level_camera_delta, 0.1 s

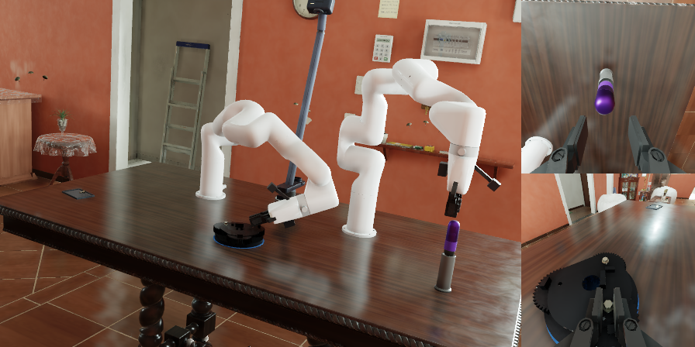R 39 584 1773, -92 39 -1, -1 1 100, 13. L 577 398 1468, -1 100 0, -46 0 -89, 52. Camera 649, 2 23 97, 100 -9 0

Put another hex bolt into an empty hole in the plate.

R499503499499500501515 L500500500
